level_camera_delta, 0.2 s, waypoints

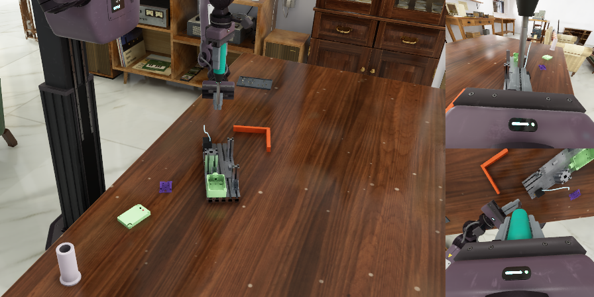R 15 576 1386, 0 100 -1, -42 -1 -91, 36. L 15 732 1394, -1 12 -99, -100 0 1, 2. Base. Camera 873, 2 54 84, 100 -4 0

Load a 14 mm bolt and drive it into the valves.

R500502500500481499490 L498499501499500500498 B500500500
